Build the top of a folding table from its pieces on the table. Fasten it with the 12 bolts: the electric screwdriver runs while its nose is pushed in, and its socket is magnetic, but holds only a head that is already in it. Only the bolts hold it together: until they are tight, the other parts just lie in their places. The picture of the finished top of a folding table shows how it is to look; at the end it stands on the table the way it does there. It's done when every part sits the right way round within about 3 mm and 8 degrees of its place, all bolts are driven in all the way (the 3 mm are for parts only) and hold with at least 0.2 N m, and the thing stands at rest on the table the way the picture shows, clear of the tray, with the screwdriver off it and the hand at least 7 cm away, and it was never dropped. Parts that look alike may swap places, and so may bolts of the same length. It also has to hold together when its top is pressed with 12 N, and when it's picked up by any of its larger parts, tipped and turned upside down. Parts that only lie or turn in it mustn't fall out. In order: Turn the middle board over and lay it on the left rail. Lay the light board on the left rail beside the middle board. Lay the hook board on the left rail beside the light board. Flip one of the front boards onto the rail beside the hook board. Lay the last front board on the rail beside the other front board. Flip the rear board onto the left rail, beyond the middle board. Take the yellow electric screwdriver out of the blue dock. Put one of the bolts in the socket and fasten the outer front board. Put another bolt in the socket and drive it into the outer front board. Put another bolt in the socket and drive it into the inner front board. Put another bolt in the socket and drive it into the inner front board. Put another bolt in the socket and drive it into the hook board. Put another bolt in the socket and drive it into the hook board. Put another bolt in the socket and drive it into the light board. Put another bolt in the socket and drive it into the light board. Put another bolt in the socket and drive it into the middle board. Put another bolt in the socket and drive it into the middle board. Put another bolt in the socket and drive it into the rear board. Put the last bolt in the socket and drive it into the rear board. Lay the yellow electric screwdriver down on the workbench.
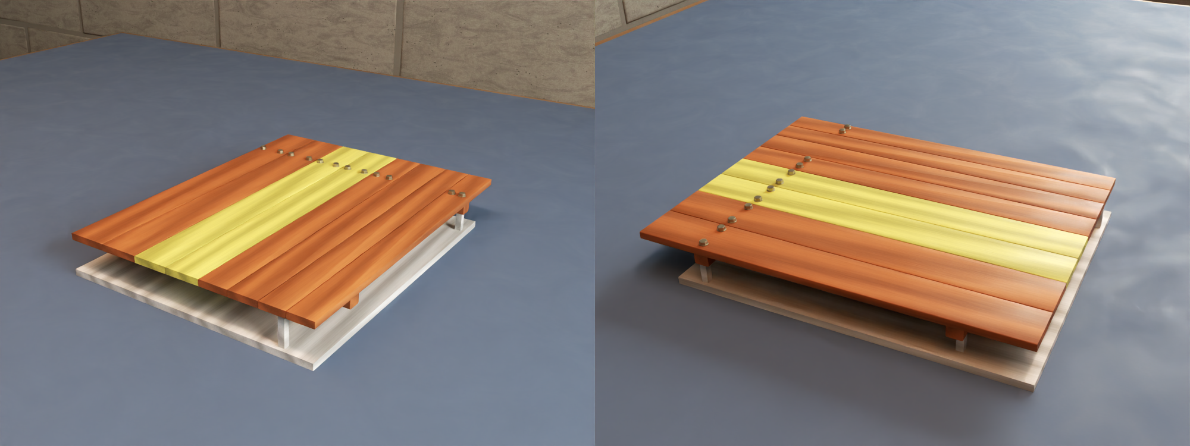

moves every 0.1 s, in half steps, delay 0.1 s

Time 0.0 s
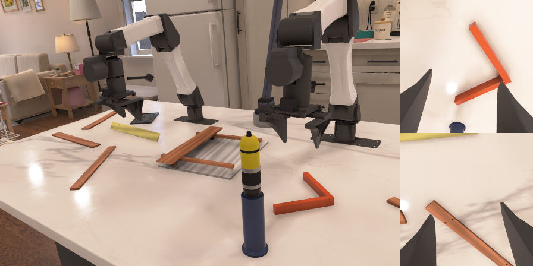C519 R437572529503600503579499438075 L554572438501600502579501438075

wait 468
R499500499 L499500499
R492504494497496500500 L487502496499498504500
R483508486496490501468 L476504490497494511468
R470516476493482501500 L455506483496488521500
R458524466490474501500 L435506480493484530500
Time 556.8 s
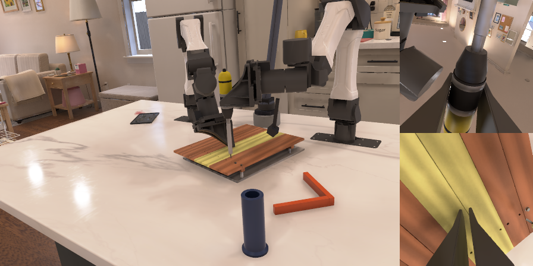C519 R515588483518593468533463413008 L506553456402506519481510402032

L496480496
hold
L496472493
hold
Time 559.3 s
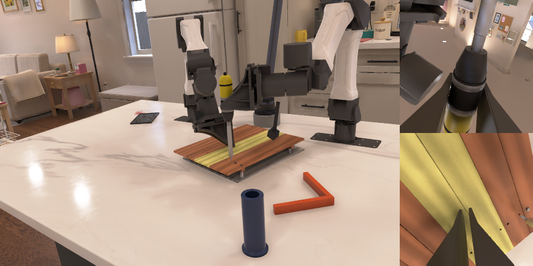C519 R515588483518593468533463413008 L506555456402506519482510402032

L496472496
hold
L496474496
L496476496
L496480496492500508500
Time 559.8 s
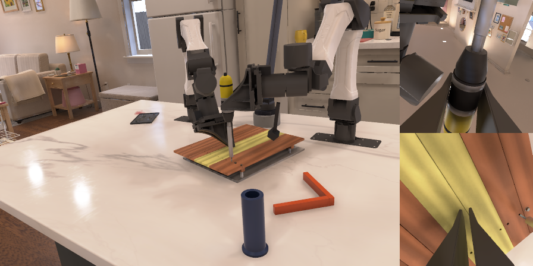C519 R515588483518593468533463413008 L506555456402506519482510402032

L497486494494500506500
L497496497497500503500
L499498499499500501500
L499494499
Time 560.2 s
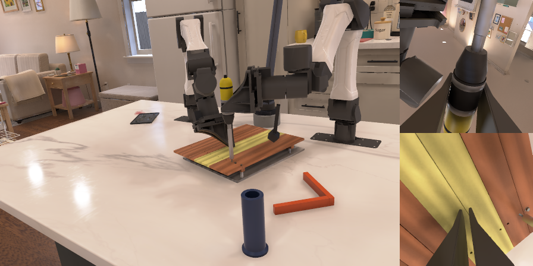C519 R515588483518593468533463413008 L506557456402507519482510402032

hold
hold
hold
hold
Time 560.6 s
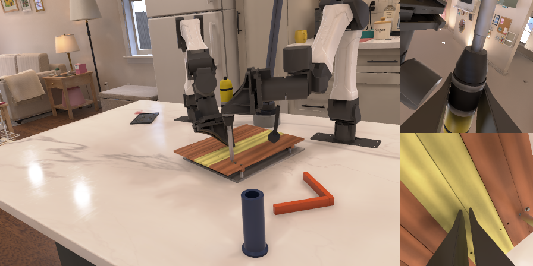C519 R515588483518593468533463413008 L506558456402507519482511402032

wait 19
L500496500499500501500
L501506501501500499500
L504516501504500496500
L506526503507500493500
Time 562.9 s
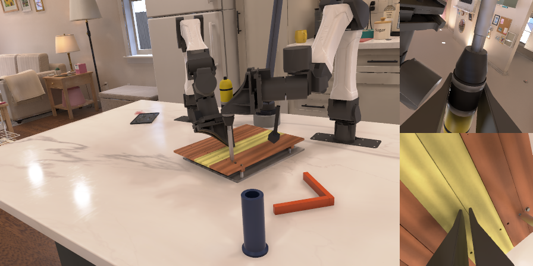C519 R515588483518593468533463413008 L506558456402507519482511402032

L507538504510498490500
L508548508513500487500
L513558507516498484500
L513568513518498482500
L518578513520498477500
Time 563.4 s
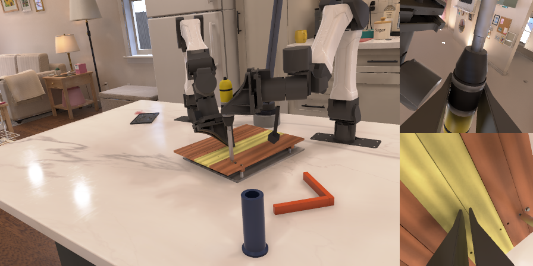C519 R515588483518593468533463413007 L506558456402508519482511402032

L521586513524498473500
L521588518
L523590517
L523590517525498472500
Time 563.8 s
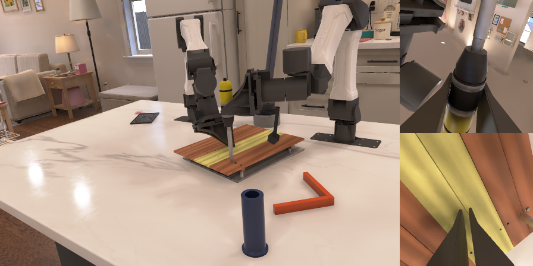C519 R515588483518593468533463413007 L506559455402508518483510402032

hold
L521590516
hold
L523592514
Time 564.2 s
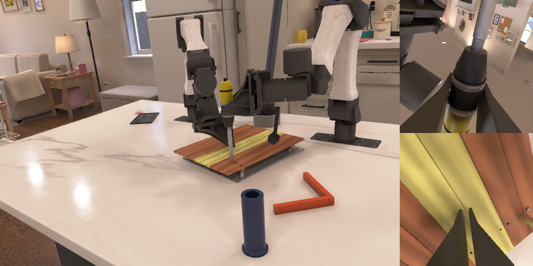C519 R515588483518593468533463413007 L506559456402508519482510402032

hold
hold
hold
hold
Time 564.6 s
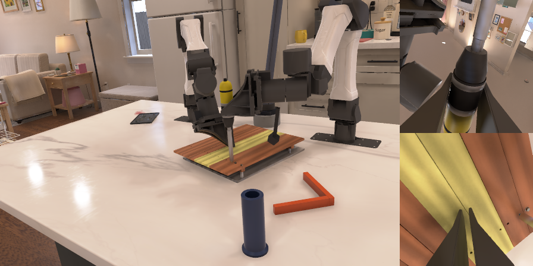C519 R515588483518593468533463413008 L506559456402508519482510402032

hold
hold
L523592517
hold
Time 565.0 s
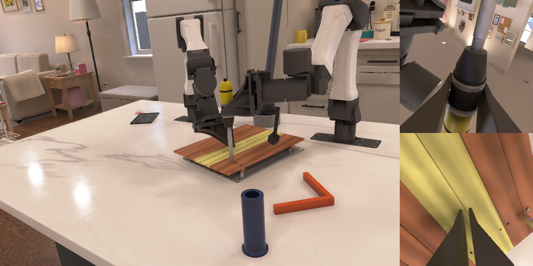C519 R515588483518593468533463413008 L506559456402508519482510402032

hold
hold
L521594516
hold
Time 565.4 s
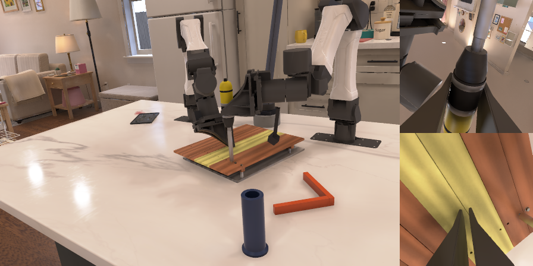C519 R515588483518593468533463413008 L506559456402508518482510402032

hold
hold
hold
L523592517
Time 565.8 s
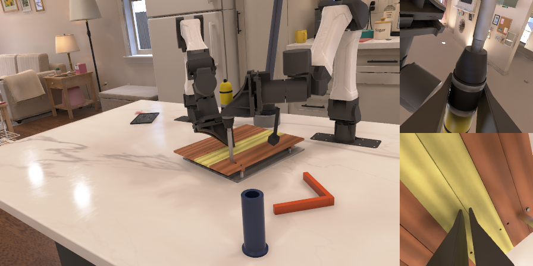C519 R515588483518593468533463413008 L506560455402508518482510402032

hold
hold
hold
hold
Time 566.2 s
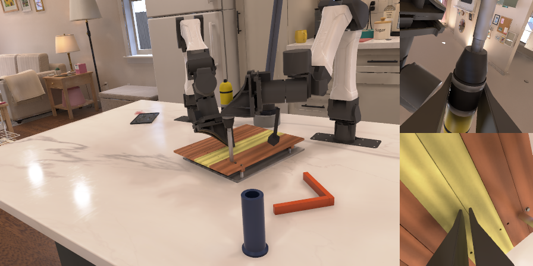C519 R515588483518593468533463413008 L506560456402508518482510402032

L521594518
L521594518527498470500
hold
hold
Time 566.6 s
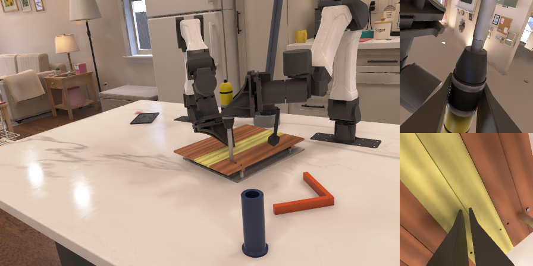C519 R515588483518593468533463413008 L506560456402508519482510402032

hold
hold
hold
hold
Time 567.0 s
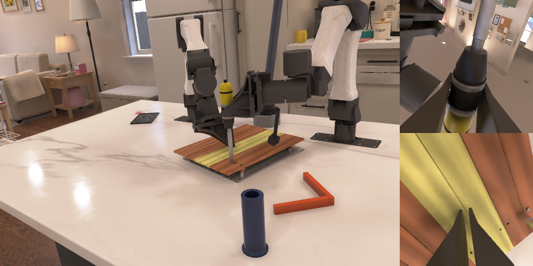C519 R515588483518593468533463413008 L506560456402508519482510402032

L523594517
hold
hold
hold
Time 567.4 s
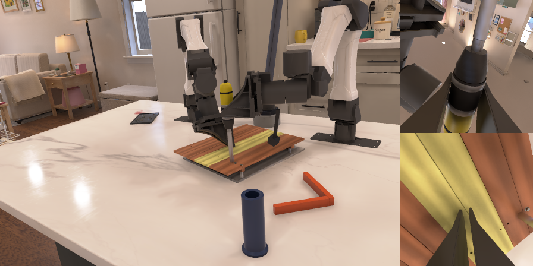C519 R515588483518593468533463413008 L506560455402508519482510402032

hold
L523594517
hold
hold
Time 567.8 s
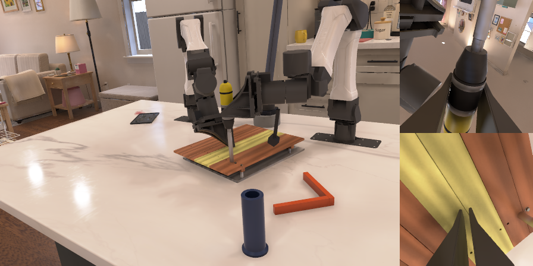C519 R515588483518593468533463413008 L506560455402508518482511402032

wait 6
L521590518525498472500
L517566514521500479500
L511540508514500486500
L506522508508500492500
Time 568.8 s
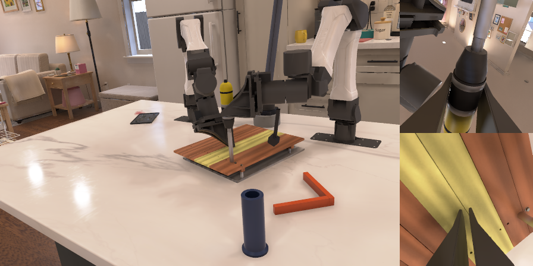C519 R515588483518593468533463413008 L506560456402507519482510402032

L503502500503498497500
L499480499496500504500
L496458496490500510500
L492444497489502514500
L492432494484502518500
L489420497482502521500
L489408494479502524500
L489398494476502527500
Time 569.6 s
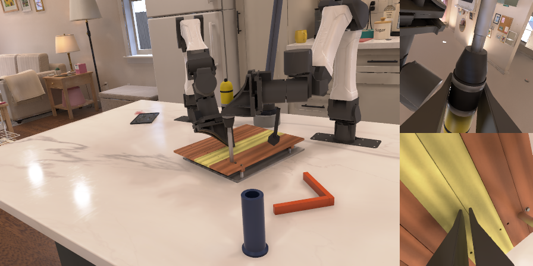C519 R515588483518593468533463413008 L506559456402506519481510402032

L489394494473504530500
L492410497475504525500
L494430500480502520500
L497450497489500511500
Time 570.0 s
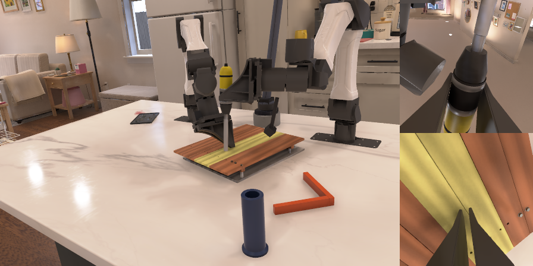C519 R515588483518593468533463413008 L505549455402499521479500402032

L497468500496500504500
L497476503500500500500
L500478497501498499500
L499470496
